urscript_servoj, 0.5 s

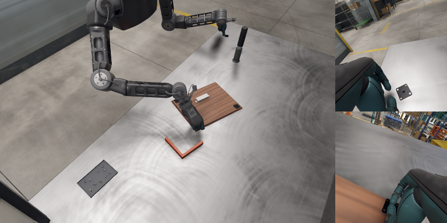R joints 30 40 -44 90 19 -61 70, 617 -263 10, 9 19 -98, 91 -42 0, 0, tips 18 39 105, 19 55 107, 7 45 63, -10 43 56. L joints -8 11 25 111 -25 -101 94, 343 566 20, 18 10 -98, 49 -87 0, 7, tips 18 -32 106, 18 -63 108, 6 -44 74, -10 -41 66. Torso joints 331. Base. Camera 903 -928 962, -37 53 -76, 81 58 0
servoj([0.5266, 0.6929, -0.7766, 1.5758, 0.3387, -1.0718, 1.2160]) # right
rq_move(255) # right
set_thumb([0.018, 0.039, 0.105]) # right
set_index([0.019, 0.055, 0.107]) # right
set_middle([0.007, 0.045, 0.063]) # right
set_ring([-0.010, 0.043, 0.056]) # right
servoj([-0.1337, 0.1959, 0.4429, 1.9352, -0.4372, -1.7557, 1.6350]) # left
rq_move(237) # left
set_thumb([0.018, -0.032, 0.106]) # left
set_index([0.018, -0.063, 0.108]) # left
set_middle([0.006, -0.044, 0.074]) # left
set_ring([-0.010, -0.041, 0.066]) # left
set_torso([0.331])
set_base([0.000, 0.000, 0.0000])

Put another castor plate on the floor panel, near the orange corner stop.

servoj([0.5228, 0.6977, -0.7789, 1.5787, 0.3494, -1.0581, 1.2011]) # right
set_thumb([0.018, 0.044, 0.103]) # right
set_index([0.019, 0.050, 0.104]) # right
set_middle([0.007, 0.044, 0.063]) # right
servoj([-0.1329, 0.1967, 0.4431, 1.9351, -0.4370, -1.7563, 1.6344]) # left
set_thumb([0.018, -0.031, 0.106]) # left
set_middle([0.007, -0.043, 0.074]) # left
set_ring([-0.010, -0.041, 0.065]) # left
